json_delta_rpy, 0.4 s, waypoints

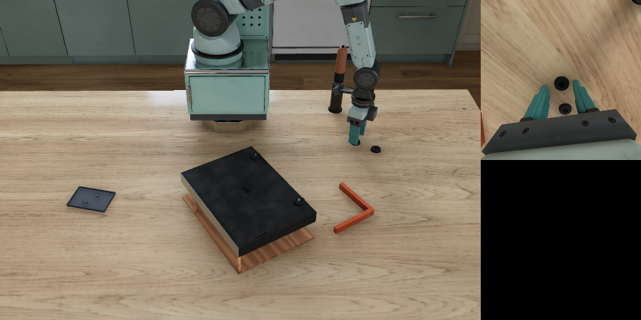R 145 404 31, 0 0 -100, -86 50 0, 46. Camera 1460 63 1033, -77 -1 -64, -1 100 -1

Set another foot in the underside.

{"arm": {"position": {"x": -1.0, "y": 1.8, "z": -10.1}, "rotation": {"roll": 0.0, "pitch": 0.1, "yaw": -0.2}}}
